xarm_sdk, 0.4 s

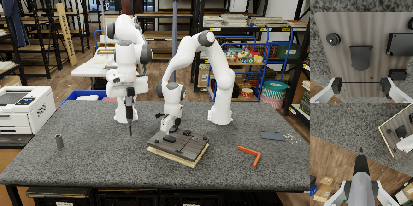R 579 -250 399, 3 2 -100, -42 91 0, 32. L 412 -28 137, 0 1 -100, -87 50 1, 68. Camera 1585 -92 879, -90 -3 -44, -3 100 0
right.set_servo_cartesian([578.5, -249.6, 399.5, -180.0, 2.2, -154.9])
right.set_gripper_position(344)
left.set_servo_cartesian([411.8, -28.5, 136.8, 179.7, 0.2, -119.9])
left.set_gripper_position(722)

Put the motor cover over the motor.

right.set_servo_cartesian([578.4, -249.6, 400.8, -180.0, 2.2, -154.9])
right.set_gripper_position(237)
left.set_servo_cartesian([412.0, -31.4, 127.5, 179.9, -0.2, -119.9])
